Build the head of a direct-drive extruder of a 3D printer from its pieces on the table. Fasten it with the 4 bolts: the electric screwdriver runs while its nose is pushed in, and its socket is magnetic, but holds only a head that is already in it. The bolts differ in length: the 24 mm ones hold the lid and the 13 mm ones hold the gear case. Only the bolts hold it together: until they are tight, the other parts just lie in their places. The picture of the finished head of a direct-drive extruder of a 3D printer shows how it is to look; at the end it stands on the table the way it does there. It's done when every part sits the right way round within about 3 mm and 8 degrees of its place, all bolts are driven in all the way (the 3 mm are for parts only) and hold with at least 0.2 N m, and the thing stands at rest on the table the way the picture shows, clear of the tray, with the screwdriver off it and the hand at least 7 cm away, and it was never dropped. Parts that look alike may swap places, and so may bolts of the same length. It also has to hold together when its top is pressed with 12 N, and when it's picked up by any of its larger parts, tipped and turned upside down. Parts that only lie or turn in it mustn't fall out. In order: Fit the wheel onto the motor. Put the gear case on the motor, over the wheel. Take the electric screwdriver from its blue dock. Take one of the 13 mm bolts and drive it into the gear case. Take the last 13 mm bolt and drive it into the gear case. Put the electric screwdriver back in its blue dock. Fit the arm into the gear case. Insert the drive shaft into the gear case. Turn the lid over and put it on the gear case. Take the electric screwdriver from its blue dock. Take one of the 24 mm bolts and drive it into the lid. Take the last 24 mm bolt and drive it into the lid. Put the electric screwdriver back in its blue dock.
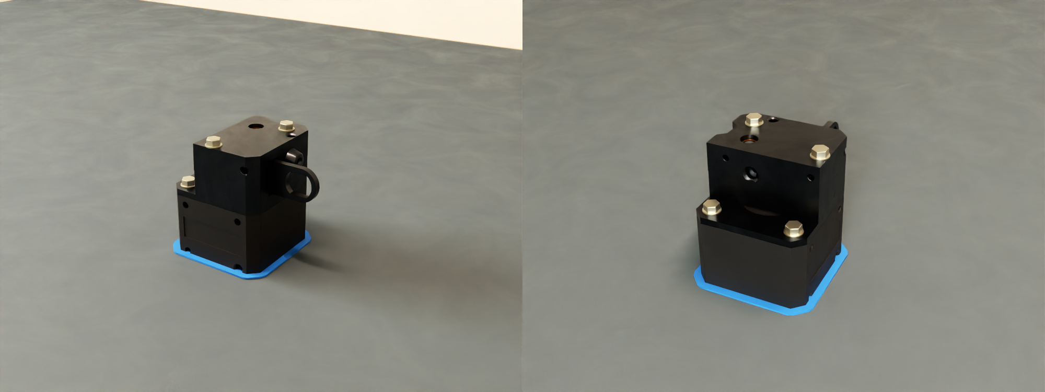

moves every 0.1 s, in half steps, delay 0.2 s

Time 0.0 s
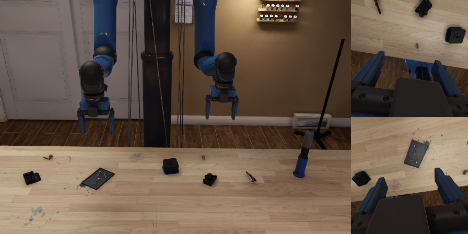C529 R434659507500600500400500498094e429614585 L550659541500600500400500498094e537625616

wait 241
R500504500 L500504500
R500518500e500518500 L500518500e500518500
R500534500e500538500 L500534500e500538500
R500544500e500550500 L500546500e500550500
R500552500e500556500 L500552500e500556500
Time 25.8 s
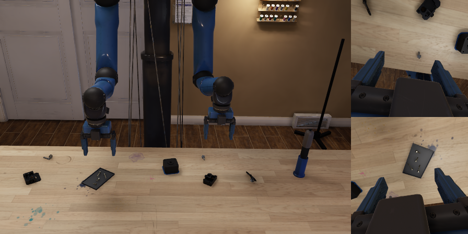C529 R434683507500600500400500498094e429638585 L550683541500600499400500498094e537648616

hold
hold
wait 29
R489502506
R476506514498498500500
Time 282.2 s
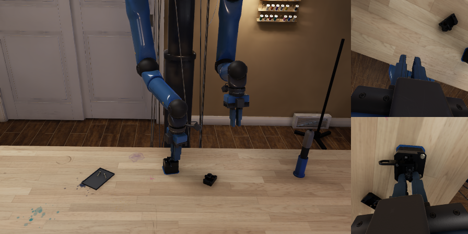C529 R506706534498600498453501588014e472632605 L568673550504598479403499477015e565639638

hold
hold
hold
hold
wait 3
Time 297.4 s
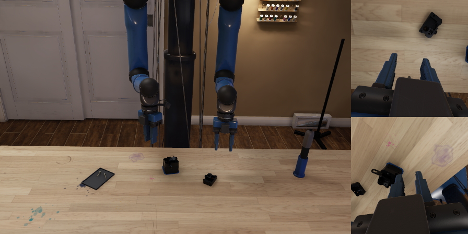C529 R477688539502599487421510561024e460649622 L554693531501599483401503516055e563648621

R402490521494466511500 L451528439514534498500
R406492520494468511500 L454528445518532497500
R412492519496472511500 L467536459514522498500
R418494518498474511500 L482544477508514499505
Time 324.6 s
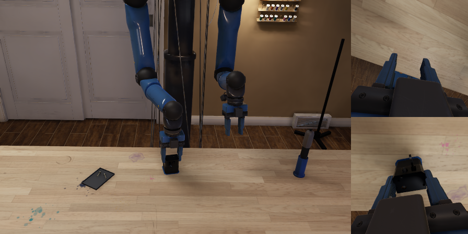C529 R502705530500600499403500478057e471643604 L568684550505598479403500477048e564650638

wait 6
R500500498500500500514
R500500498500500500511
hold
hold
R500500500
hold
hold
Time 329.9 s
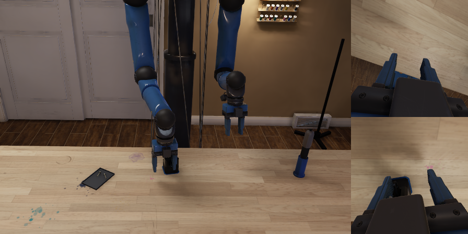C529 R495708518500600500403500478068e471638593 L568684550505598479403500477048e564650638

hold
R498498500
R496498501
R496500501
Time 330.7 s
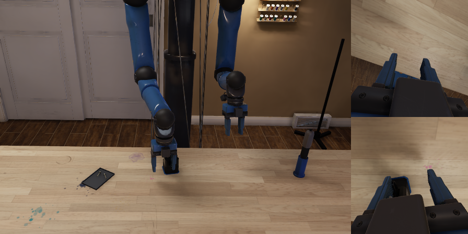C529 R494707518500600499402500478068e470638593 L568684550505598479403500477048e565650638

R498498500
R498498500
hold
R498500500
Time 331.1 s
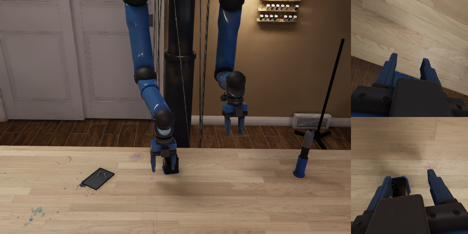C529 R494707517500600499402500478068e470638593 L568684550505598479403500477048e564650638

hold
hold
hold
hold
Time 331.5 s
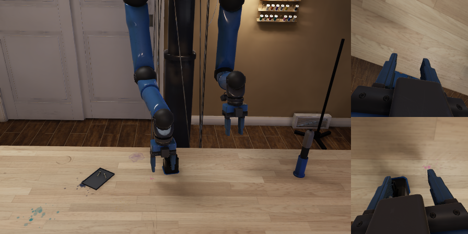C529 R493707517500600499402500478068e470638593 L568684550505598479403500477048e565650638

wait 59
R502496502
R509492503
R511478502
R507462503
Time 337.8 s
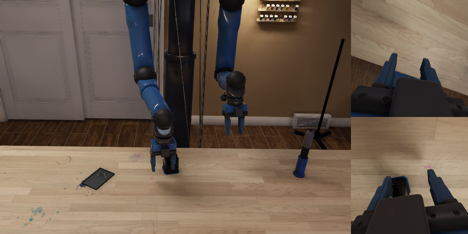C529 R494707518500600499402500478068e470638593 L568684550505598479403500477048e564650638

R502460502
R498468502
R498480500
hold
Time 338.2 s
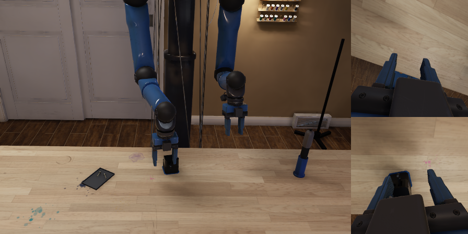C529 R495700518500600499403500478068e470639594 L568684550505598479403500477048e564650638

hold
hold
hold
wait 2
R500492500e500492500 L500492500e500492500
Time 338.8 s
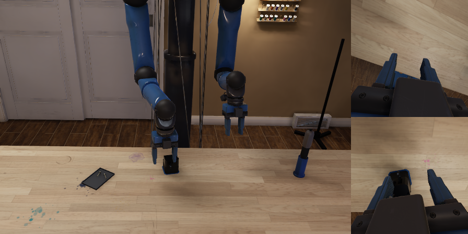C529 R495698518500600499403500478068e470639594 L568684550505598479403500477048e564650638

R500476500e500478500 L500476500e500476500
R500462502e500462500 L500462500e500462500
R500456502e500456502 L500456500e500454500
R500460502e500458500 L500460502e500458502
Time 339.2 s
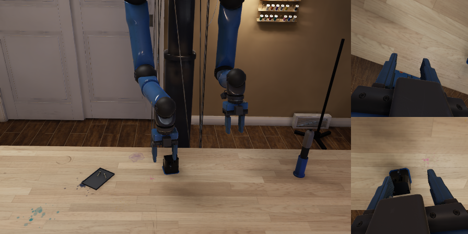C529 R495694518500600499403500478068e470637594 L568680550505598479403500477048e564648638

R500472500e500470500 L500472502e500470502
R500488500 L500488500
hold
hold
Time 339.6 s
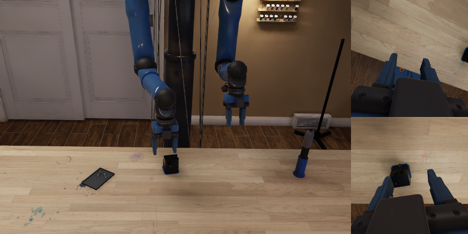C529 R495687518500600499403500478068e470628594 L568673550505598479403500477048e565639638

hold
hold
hold
hold
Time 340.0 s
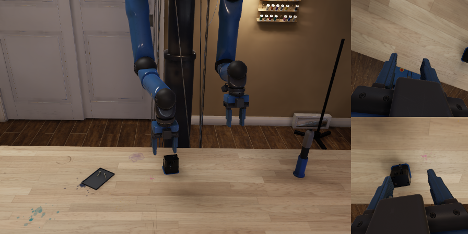C529 R495687518500600500403500478068e470628594 L568673550505598479403500477048e564639638

hold
hold
hold
hold
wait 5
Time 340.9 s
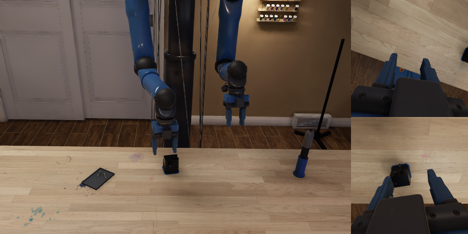C529 R495687518500600499403500478068e470628594 L568673550505598479403500477048e564639638

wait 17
R500500500500500500497 L500500500500500500505
R490502500500502498500 L508500501500498500500
R478508500498504498489 L520500499500496500500
R457516499496510499500 L538502495500492500500
R435520499494516499483 L557506492498488500503
R415526501496518499500 L575506489498484498500
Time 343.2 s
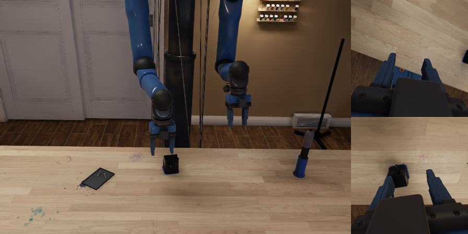C529 R491689518501600498402500480058e469629595 L571673550505598479403500475053e565639638

R403530501496520499491 L585504489498482498504
R401532503496522499500 L587502489500482498500
R403530503496524501491 L587506489500482498504
R405532502498524500500 L589506489500484498500
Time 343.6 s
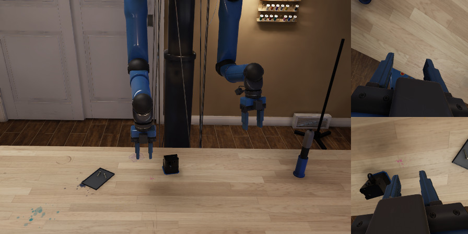C529 R472695518501600495400501495038e462631599 L588674548508597479407499463060e565639635

R405532500500522500494 L587504489500486500500
R405532500502522502500 L587502487500486500500
R405532500502524502500 L589502489500486498500
R409532500504522499500 L583504490502488498500
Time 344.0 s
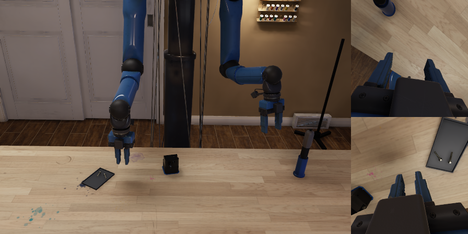C529 R451702518501600494401502513023e455632601 L608675545510597480412499453064e569638628

R417528500506520499500 L575504489502492500505
R433520501506516499500 L559504492500494500500
R454514502504510501503 L540502495500496500500
R472506503502506502500 L520500499
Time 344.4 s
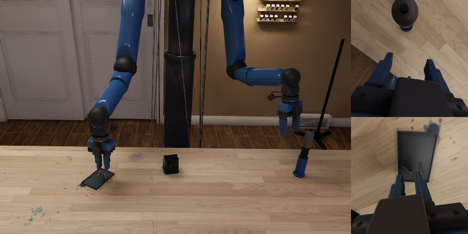C529 R431709518501600498404502529023e448629595 L625676543511598482416500446064e576636620

L508498501500498500505
L500498502500498500497
R502498500500500500496
hold
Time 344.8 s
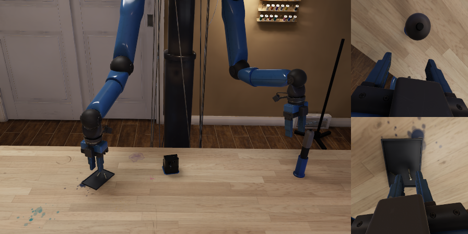C529 R426710518501600499405501533026e445627592 L630677543511598482417499444069e579636618

L500500500500500500507
R500500500500500500506
L500500500
hold
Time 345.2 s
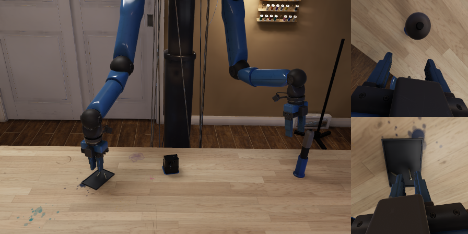C529 R426710518501600500405501533021e445627592 L629677543512598482417500444066e579636618

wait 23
L502502498
L508506488
L516512477500500500496
L524518465
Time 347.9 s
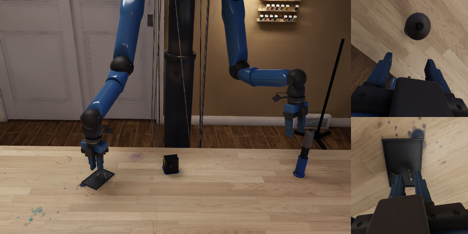C529 R426710518501600500405501533022e445627592 L630677542512598482417499444066e579635618

L529520458500500500491
L529516456
L524510461500500498495
L517504471
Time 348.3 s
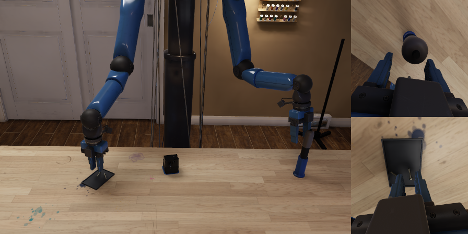C529 R426710518501600499406501533022e445627592 L635681535511598482417500444058e583633611

L511502482500500500500
hold
L502498500
L500498502500500500460
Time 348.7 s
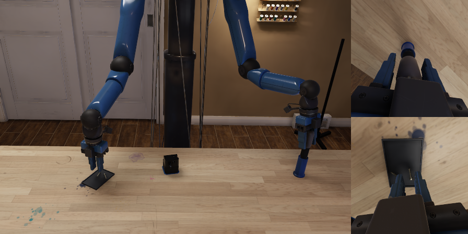C529 R426710518501600500405501533022e445627592 L639682529512598483417500444053e587629605

L500500500500500500460
L500500500500500500461
hold
hold
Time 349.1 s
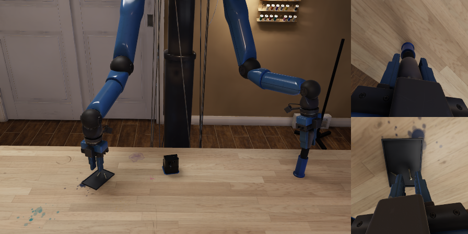C529 R426710518501600499405501533022e445627592 L639682529512598483417500444038e587629605

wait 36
R500502500500500500490
R500512500
R500522498
R500526500
R500526502
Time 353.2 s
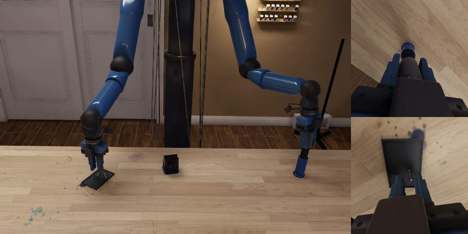C529 R426711518501600500406501533022e445626591 L639682529512598483417500444038e587629605

R500520502
R500514500
R500510500
R502508502
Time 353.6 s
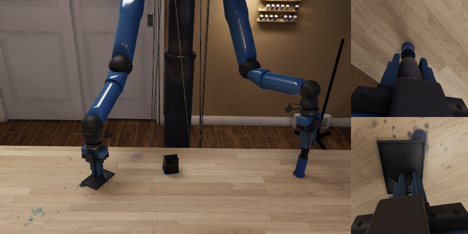C529 R426717518501600500406501533012e444625588 L639682529512598483417500444038e587629605

hold
R500502500
hold
R500502500500500500488
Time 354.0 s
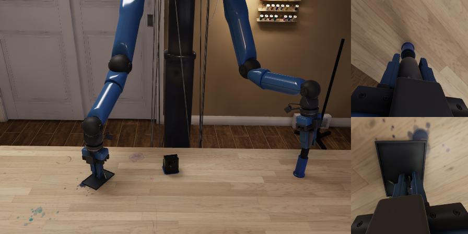C529 R427718518501600499406501533012e444624587 L639682529512598483417500444038e587629605

hold
hold
hold
hold
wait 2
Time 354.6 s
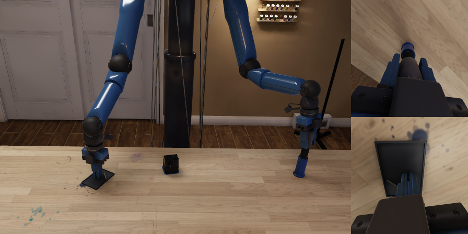C529 R426718518500600499406500533003e444624587 L639682529512598482417500444038e587629605

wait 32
R500498500 L500496500
R500490500 L502484500
R500478500498500500500 L502466500
R502466502496502499500 L502446502
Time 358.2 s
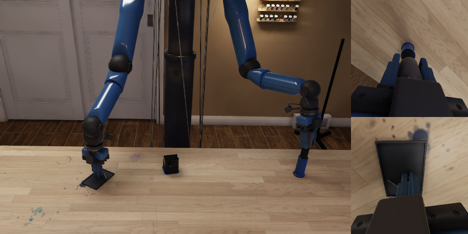C529 R427718518501600500405501533003e444624587 L639682529512598483417500444038e587629605

R511460504491506495500 L500434502
R529458505480514491500 L500426500
R546458508471522485500 L492426499498502500500
R557458510470526479500 L474434502494506501500
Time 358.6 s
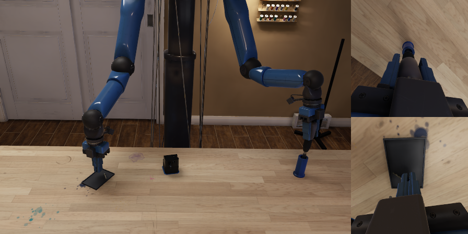C529 R429710518503600494407505536003e446628594 L639670529512598483417500444038e588629604

R563456513473528472500 L453448508492512499500
R569458514478526469500 L425470513486520500500
R572460516484524466500 L403486515482524501500
R574466518490524463500 L398492518484526503500
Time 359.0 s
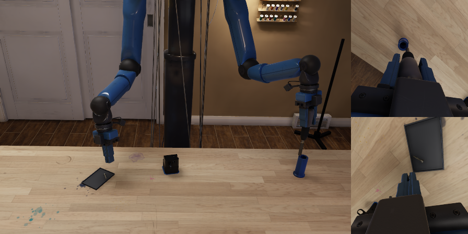C529 R442701521516595472418529550003e451636612 L632658529511597477413497450038e587629604

R578472519495522460500 L400492521487530504500
R583480520501518461500 L400490521487532506500
R583484520505516461500 L398490522487530506500
R583484522507516460500 L396488522489532506500
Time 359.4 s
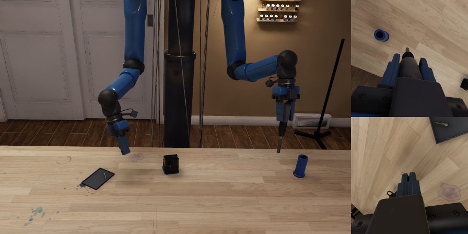C529 R458694525535586462439551561003e454638624 L609656533502593464405491470038e576636617

R581484524509516460500 L394488520489534508500
R579484525513514459500 L392490521491534508500
R579484525515512459500 L392492523491534508500
R577484525519510460500 L394490522492536510500
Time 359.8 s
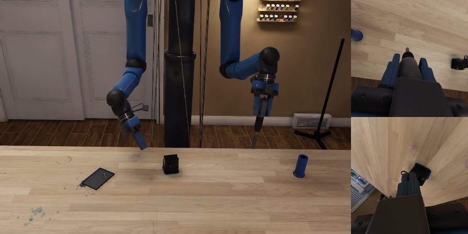C529 R477690530554575463464561571003e456639630 L586654538488589457401485495038e569638627

R575488526524510461500 L394490522493538509500
R572502526528508465500 L392488523493538509500
R568512527533508466500 L390488523494538511500
R563516524535506468500 L391488525496538511500
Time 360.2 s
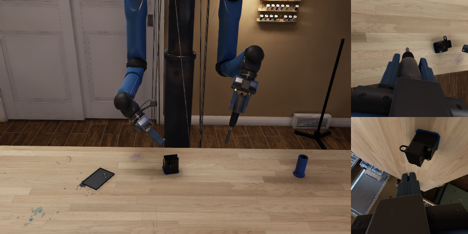C529 R494688536572562469488555583003e456639633 L563652543471586458405480523038e565639635

R561518522533506470500 L395490524496538511500
R552516519532506476500 L408494520495534509500
R543514515527504481500 L428502517497526507500
R530510511518502487500 L457514508499514504500
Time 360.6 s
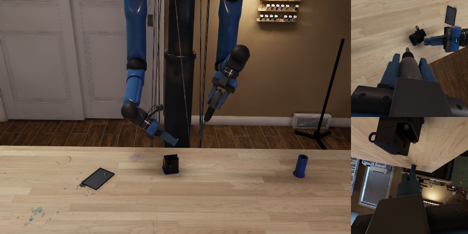C529 R507691541584551480503532595003e457639630 L539650548454582465417475550038e565639638

R517504507513502492500 L480522499
R509502503 L493514497500502502500
hold
hold
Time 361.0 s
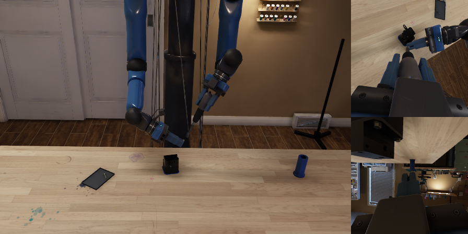C529 R513693543588546485507519598003e457639627 L531653549449580469423473557038e564639639

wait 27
L498498500
L494498501
L492500499
L492504499
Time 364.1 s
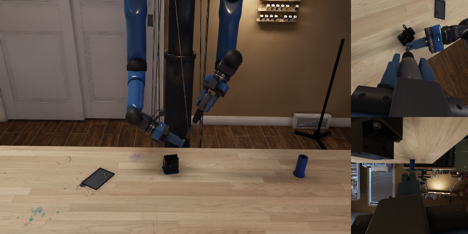C529 R513693543587546485507519598003e457639627 L531653548449580469423473558038e564639639

L496506499
R500498502 L498506498
L498504500
L496504501
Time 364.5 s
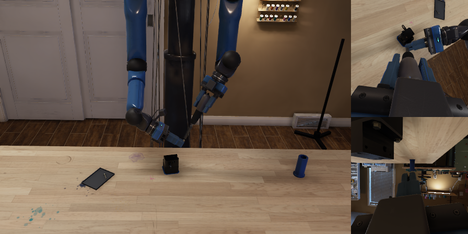C529 R513693543587546485507519598003e457639627 L529654548449580469423473558038e564639639

L496504501
L498504500
L498506498
L496508499
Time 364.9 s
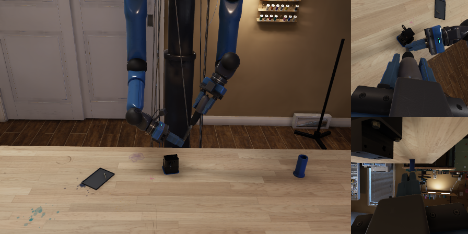C529 R513693543587546485507519598003e457639627 L528656548449580469423473558038e565639639

L496508499
L496508499
hold
L498506502
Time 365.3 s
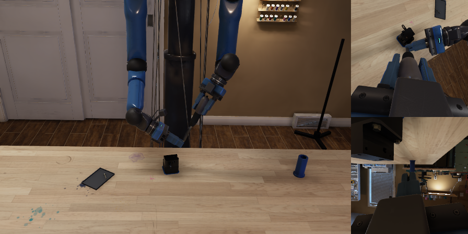C529 R513694543587547485507519598003e457639627 L528657547449580469423473558038e565639639

R502492500 L498506502
L496504501
hold
hold
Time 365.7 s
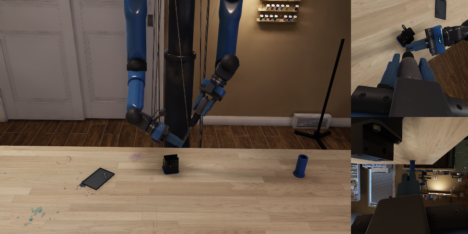C529 R513694543587547485507519598002e457639627 L528657548449580469423473558038e565639640

L498504498
hold
L498506498
L500506502
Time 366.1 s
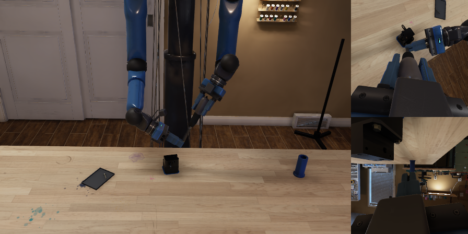C529 R513694543587547485507519598003e457639627 L528657547449580469423473558038e565639639

hold
L498506502
hold
L494504501
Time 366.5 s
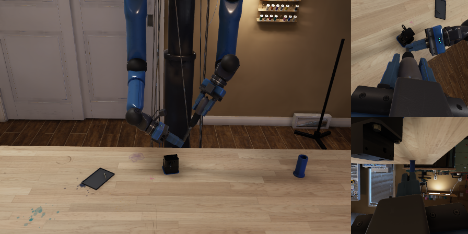C529 R513694543587547485507519598003e457639627 L528658547449580469423473558038e565639639

hold
hold
L500502500
hold
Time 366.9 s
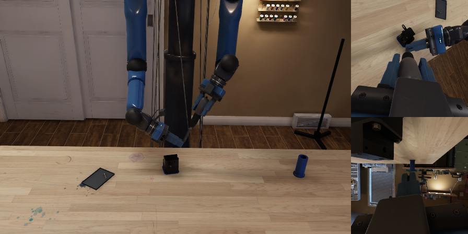C529 R513694543587546485507519598002e457639627 L528658548449580469423473557038e565639640

L500500500
L500498500
L500498500
L500498500
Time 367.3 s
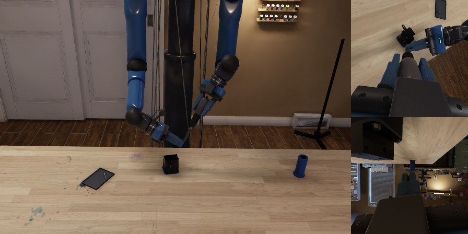C529 R513694543587547485507519598003e457639627 L528658548449580469423473558038e565639640

hold
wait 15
R500498502500500498514
R500500502500500498511
hold
